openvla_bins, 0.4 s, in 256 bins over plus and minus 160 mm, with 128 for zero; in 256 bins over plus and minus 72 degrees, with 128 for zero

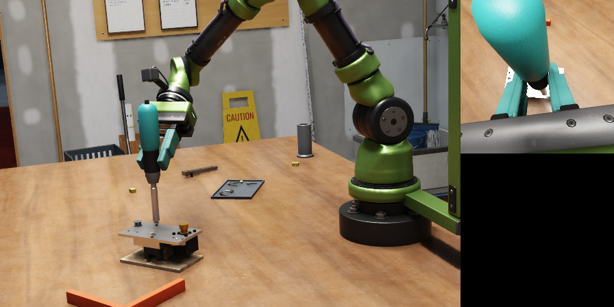R -139 13 1284, -22 80 -56, -94 -3 34, 30. Camera 455, -7 -97 -22

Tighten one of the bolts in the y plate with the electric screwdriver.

128 129 128 128 128 128 0
